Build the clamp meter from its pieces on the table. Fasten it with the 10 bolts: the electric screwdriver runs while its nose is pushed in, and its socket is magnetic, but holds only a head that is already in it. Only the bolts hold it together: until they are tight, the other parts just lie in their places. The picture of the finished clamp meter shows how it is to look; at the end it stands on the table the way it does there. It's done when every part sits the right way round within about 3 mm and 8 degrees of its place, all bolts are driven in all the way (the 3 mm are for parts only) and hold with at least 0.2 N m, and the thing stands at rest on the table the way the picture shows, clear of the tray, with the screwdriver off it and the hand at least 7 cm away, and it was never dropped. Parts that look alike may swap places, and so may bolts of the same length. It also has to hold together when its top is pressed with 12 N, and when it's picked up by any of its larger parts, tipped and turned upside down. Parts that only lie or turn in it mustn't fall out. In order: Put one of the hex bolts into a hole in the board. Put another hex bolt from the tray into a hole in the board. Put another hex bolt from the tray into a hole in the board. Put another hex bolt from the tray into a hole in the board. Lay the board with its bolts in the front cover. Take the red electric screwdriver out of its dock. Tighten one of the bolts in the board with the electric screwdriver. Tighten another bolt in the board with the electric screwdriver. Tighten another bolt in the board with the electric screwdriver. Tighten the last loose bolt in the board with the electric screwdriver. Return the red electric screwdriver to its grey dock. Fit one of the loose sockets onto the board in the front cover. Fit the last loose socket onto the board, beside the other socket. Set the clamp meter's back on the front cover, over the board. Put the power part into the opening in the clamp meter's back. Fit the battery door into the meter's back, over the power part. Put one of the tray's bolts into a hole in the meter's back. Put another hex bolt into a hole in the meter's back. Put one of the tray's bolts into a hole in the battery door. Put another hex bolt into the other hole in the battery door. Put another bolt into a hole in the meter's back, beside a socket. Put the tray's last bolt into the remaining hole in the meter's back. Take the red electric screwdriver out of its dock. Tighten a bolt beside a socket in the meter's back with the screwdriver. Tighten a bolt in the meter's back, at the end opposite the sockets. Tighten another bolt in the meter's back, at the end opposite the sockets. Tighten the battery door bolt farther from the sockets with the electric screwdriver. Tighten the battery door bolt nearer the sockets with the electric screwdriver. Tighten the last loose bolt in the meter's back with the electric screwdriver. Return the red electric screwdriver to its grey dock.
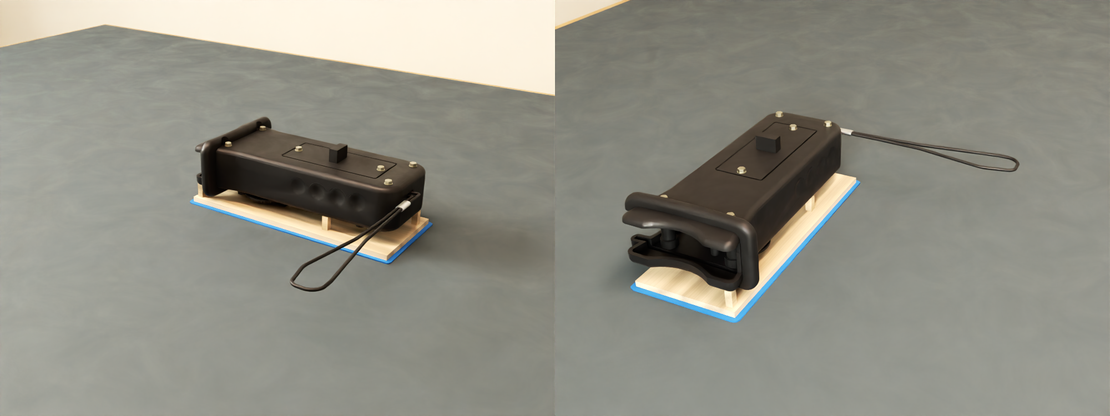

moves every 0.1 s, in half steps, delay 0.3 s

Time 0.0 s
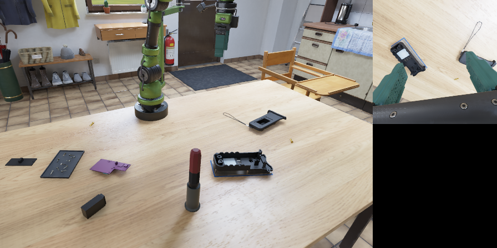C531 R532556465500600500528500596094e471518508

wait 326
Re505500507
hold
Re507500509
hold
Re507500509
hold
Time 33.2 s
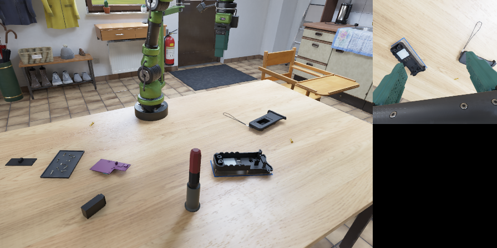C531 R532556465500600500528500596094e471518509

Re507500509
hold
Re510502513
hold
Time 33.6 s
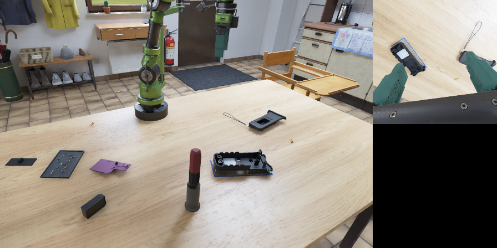C531 R532556465500600500528499596094e473518511

Re512502514
Re517504516
Re517504518
Re519504517
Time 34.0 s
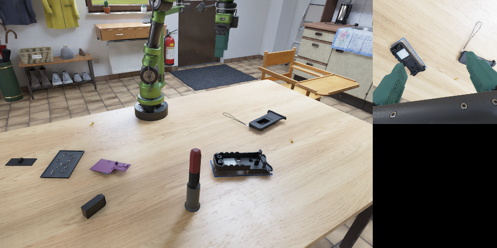C531 R532556465501600501527499596094e474518513

R496502499500502500500e515504516
R485508492500510500500
R471516482500518500500
R457522474500528500500
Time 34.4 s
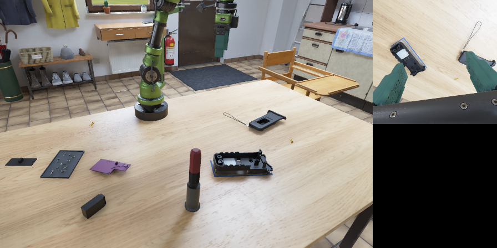C531 R532556465501600501528499596094e479519518

R445524470500538500500
R428528465500544500500
R419536460500546500500e391496440
R417540458500548500500
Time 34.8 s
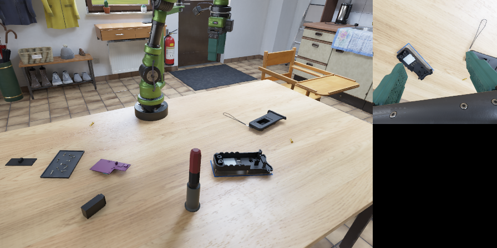C531 R526559461501600501540499591094e474518517

R417536460500548500500
R417534464500546500500
R418534466500546502500
R416532469500546502500e456508501
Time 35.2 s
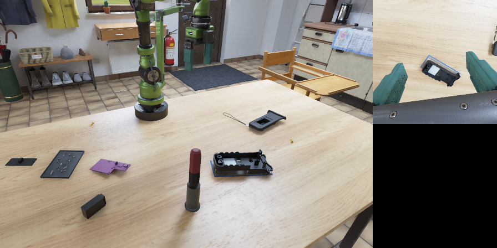C531 R509567453501600501569499572094e453517506

R415532473500546500500
R409530488500548500500
R405526501500548502500
R407526502500548502500e448516530
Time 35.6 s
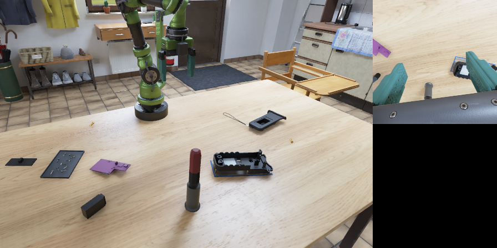C531 R491575445500600501590499543094e441519505

R407528502500550502500
R407530498503550504500
R407532490505548505500
R408536482509546507500e513494494
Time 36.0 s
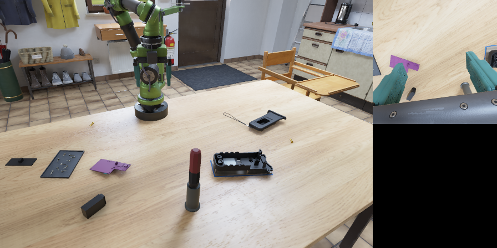C531 R470581444501600501600499507094e430522510

R411538474511546508500e511496470
R418536466516544512500e493508444
R423536460518544511500
R426540457520542509500
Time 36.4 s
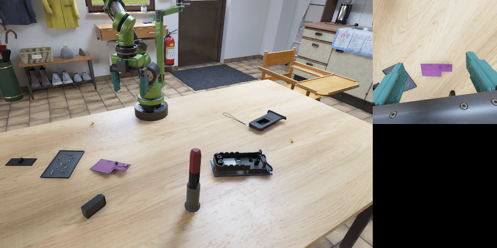C531 R450589442498600505595503470094e428523513

R427540459521542507500
R425540463519544505500
R426540465514546502500
R426540465506546497500
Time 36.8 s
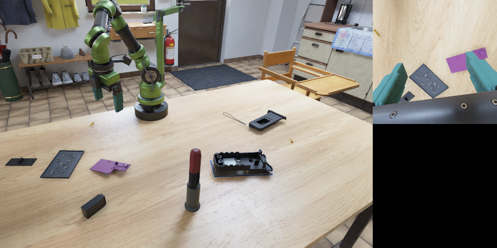C531 R432597434495598520579516441094e424527498

R426540465497548492500e448556476
R424540465492550485500
R423540463487550480500
R425540463484550476500
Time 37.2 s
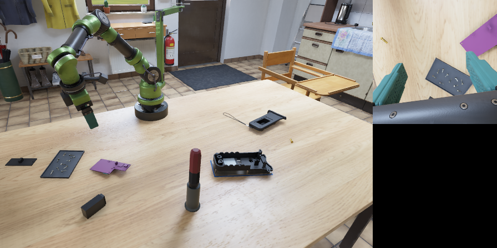C531 R416606426504595532554525420094e416538484

R430538464482546473500
R440536469482538475500
R456534475485530480500
R475534484490516487500
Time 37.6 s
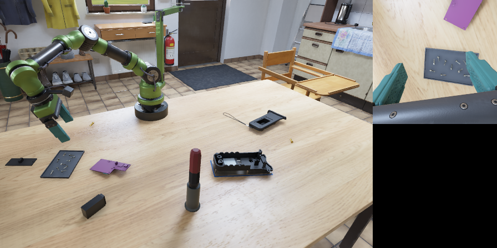C531 R399615418528594519522513403094e403552481

R491530493495506495500
R497516496
hold
hold
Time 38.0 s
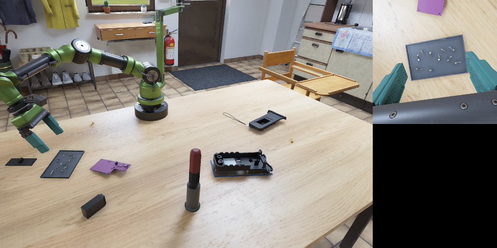C531 R389623413544590502501501400094e396563482

hold
hold
hold
hold
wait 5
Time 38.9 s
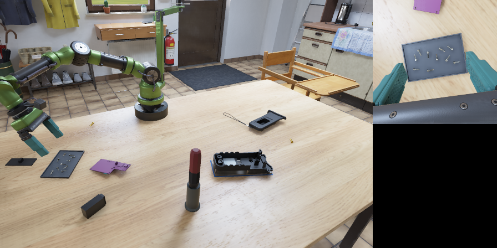C531 R389625412545589501500501400094e395564482

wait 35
R500500500500500502460
R500502502499494506460
R499504504500486512460
R495506507499476520500
R493508509496468527500
R491508509493462531460
R489508510489456536460
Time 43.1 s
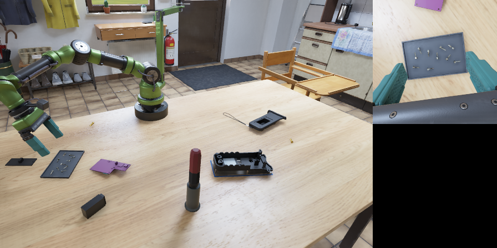C531 R389626413540592503505500400094e396563482

R489508510486452539460
R487508508482452537472
R489508506479452536500
R491508506477452532500e497476555
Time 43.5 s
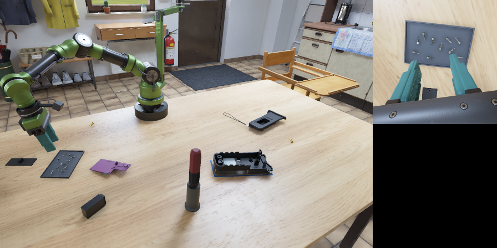C531 R387628415516599506534500406040e398556485

R492506503472454531500
R494506501470454527500
R496504501467452523500
R498504500465452522500
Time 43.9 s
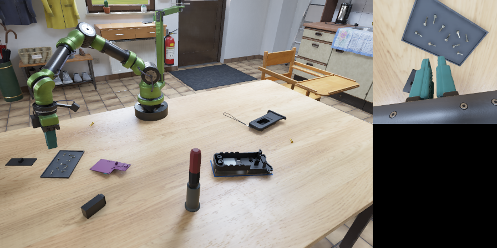C531 R384630416489599490566500425012e399549496

R500502500464452518500
R502502502462452514500e474534577
R504500501461454510500
R504502501463456508500
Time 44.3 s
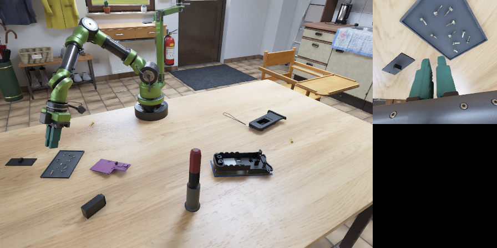C531 R383631417480589460589500454012e397547510

R504514501470466505500
R505526503478478501500
R502534502490488500500
R500534500
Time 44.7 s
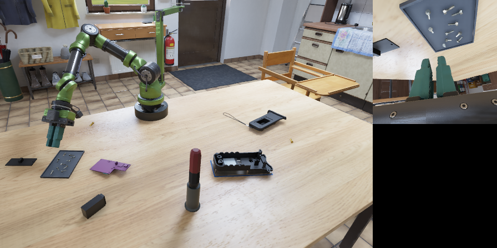C531 R384632417494570429600499491012e389561530

R500522500500500500500
hold
hold
hold
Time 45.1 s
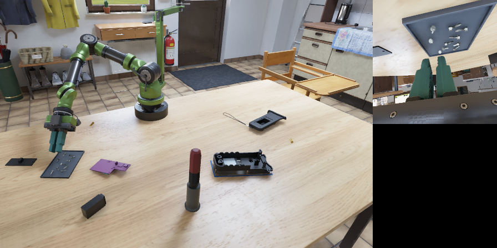C531 R385638417500565424600499499012e387567531

hold
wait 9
R500506498
R500516498
R502522498
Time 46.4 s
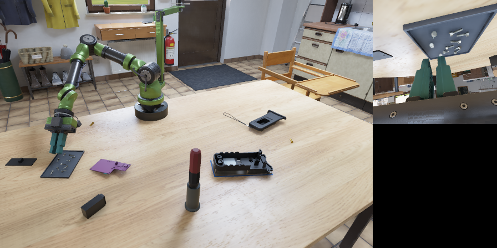C531 R385639417499565424600499499012e387567531

R502522500
R500518500
R500514498
R500508498
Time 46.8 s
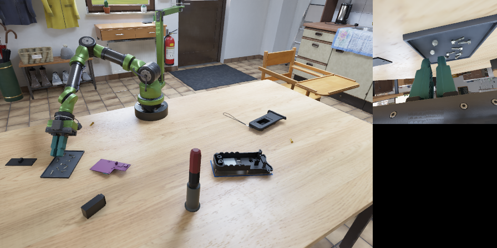C531 R385642417500565424600499499012e386569530

hold
R498500502500500500488
hold
R500500500
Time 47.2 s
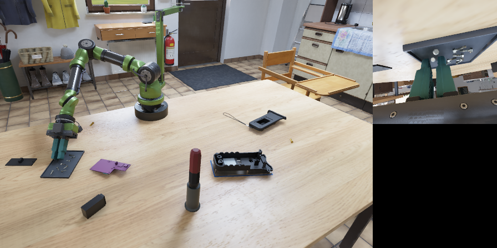C531 R385645417500565424600499499012e385572530

hold
hold
hold
hold
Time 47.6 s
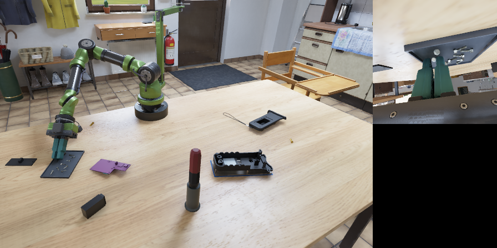C531 R385645417500565424600499499007e385572530

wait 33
R502492500
R504476499500498502500
R508470499504490510500
R517476495505480517500
R527484494506472525500
R533488493507466531500
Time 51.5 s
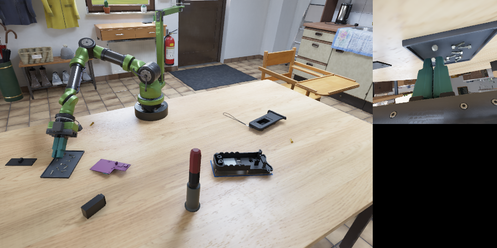C531 R385642417499565424600500499006e386570530

R535492492505464534500
R536492494505462534500
R538492496505462534500
R538492494505462534500
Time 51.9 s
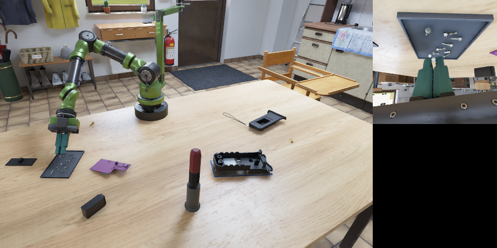C531 R390638416502568427596518520006e388562526

R536492494505460534500
R538492494505460534500
R538492494503460534500
R538492494503458534500
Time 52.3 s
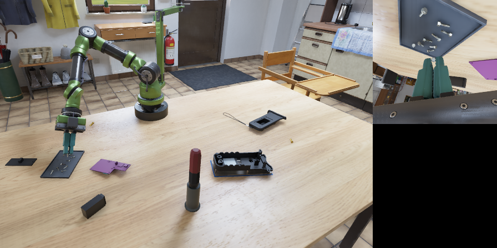C531 R399636414505572431576542550006e391556521

R538494496503458534500
R540494496503458532500
R538492496503456532500
R538492496503456532500
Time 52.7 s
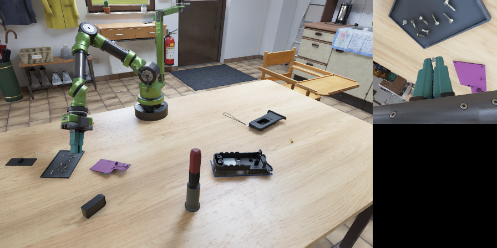C531 R407634413507575435548555569006e393552518

R538492496501456532500
R540492496501456532500
R540492498501456532500
R540490500501454532500
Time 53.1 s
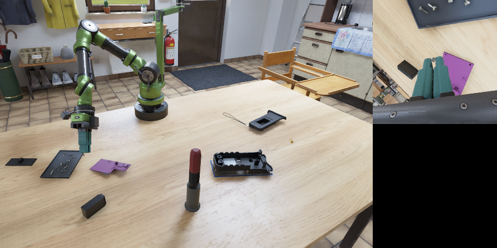C531 R415633412509579439508560579006e395549514

R540490498501454530500
R540490498501454530500
R540490498501454532500
R540490498501454532500
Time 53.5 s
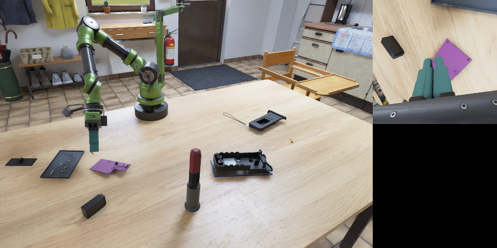C531 R424631412509581443466557575006e398545509

R540490498501452530500
R540492500501452530500
R540494500501452530500
R540492500501452530500
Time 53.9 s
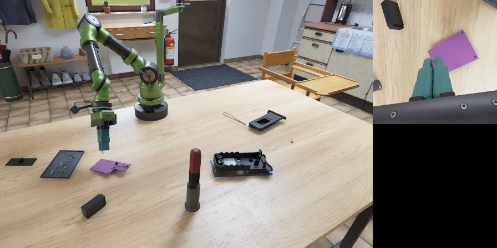C531 R433629411509584447430543556006e402542505

R542490499498452529500e511494482
R542490499496450529500
R540498500496454527500
R535506501496460523500
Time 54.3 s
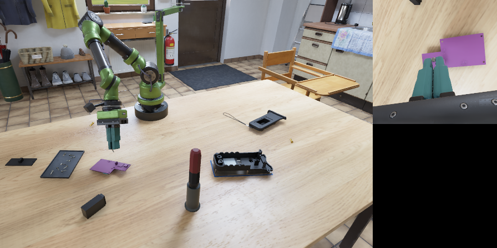C531 R443627411508586450404521521006e406539499

R524518500496474515500
R512528500497488507500
R502526502
hold
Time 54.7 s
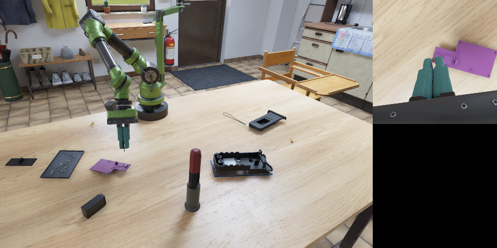C531 R451626411508587451401504490006e409538496

R500502500500500500500
hold
hold
hold
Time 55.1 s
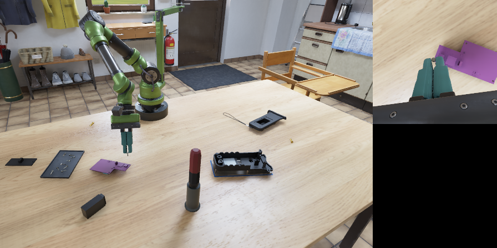C531 R452631412508586450401501485006e409538493

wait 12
R500512500
R498528500
R500534500
R502534500
R502524500
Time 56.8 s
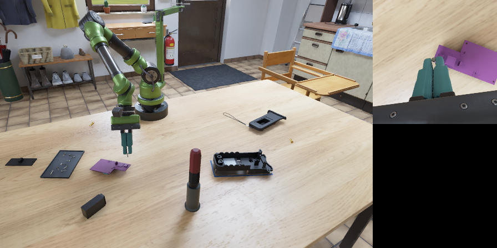C531 R452633411508586450401500485006e409539493

hold
hold
hold
hold
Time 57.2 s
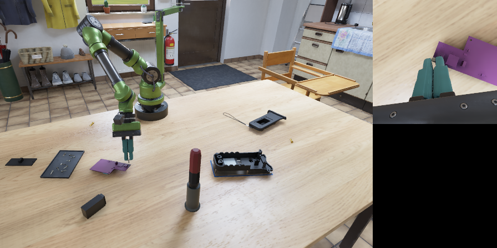C531 R452639411508586450401500485006e408542488

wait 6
R500502500
R500506500
R500510500
R500510500
R500506500
R500504500
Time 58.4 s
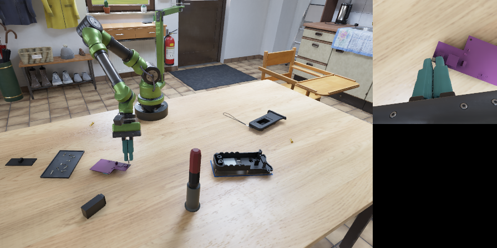C531 R452640411508586450401501485006e408542488

R500504500
R500506500
R500506500
R500506500
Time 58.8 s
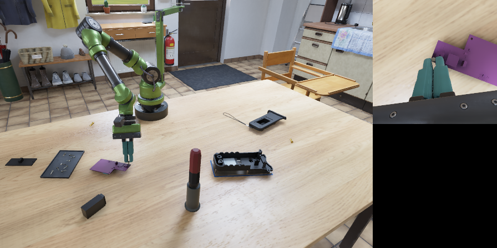C531 R452641411508586450401500485006e407543487

R500504500
hold
hold
hold
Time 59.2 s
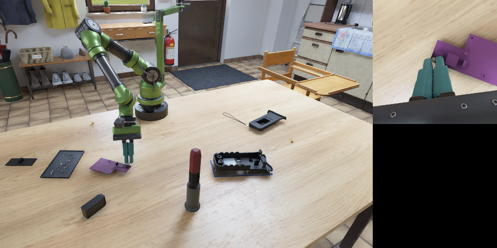C531 R452643411508586450401500485006e407544486

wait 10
R500496500
R500492500
R500492500
hold
R500500502
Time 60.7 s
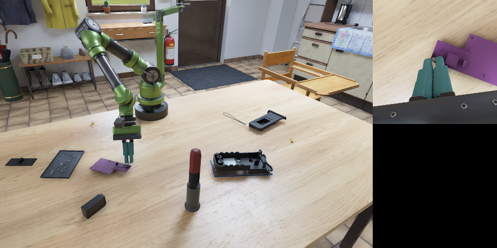C531 R452642411508586450401500485006e407544486

hold
R500502500
hold
R500506498
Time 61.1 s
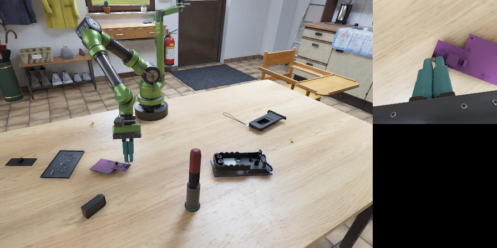C531 R452641412508586450401500485006e408543487

R500508498
hold
R500502500
hold
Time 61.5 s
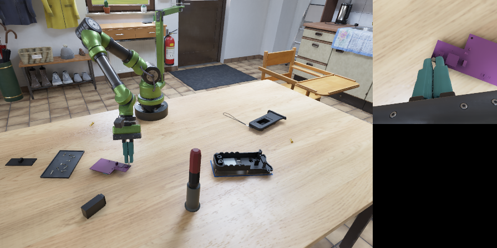C531 R452642411508586450401501485006e407544486

hold
hold
hold
hold
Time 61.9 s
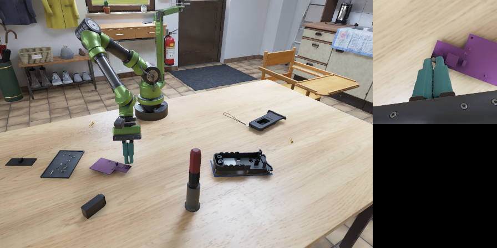C531 R452643411508586450401500485006e407544486

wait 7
R498496500
R498492500
R500492498
hold
R500498502
R501500504
hold
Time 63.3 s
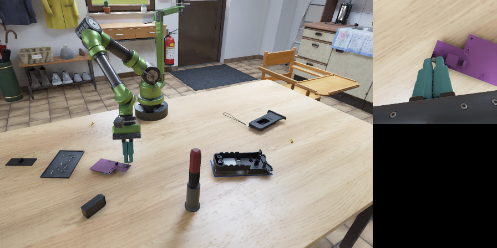C531 R452641411508586450401500485006e408543487

hold
R500504500
R500508500
R500506498
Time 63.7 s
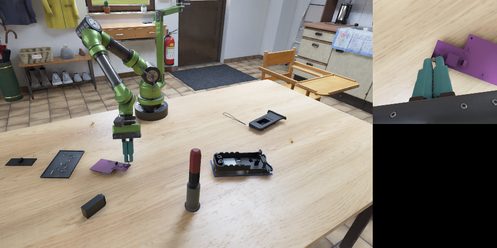C531 R452641412508586450401500485006e408543487

hold
hold
hold
hold
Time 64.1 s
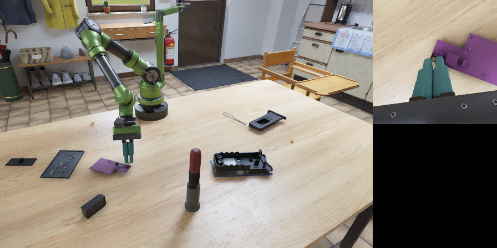C531 R452642411508586450401500485006e407544486

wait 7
R500498500
R500492502
R502488502
R502492500
R502498498
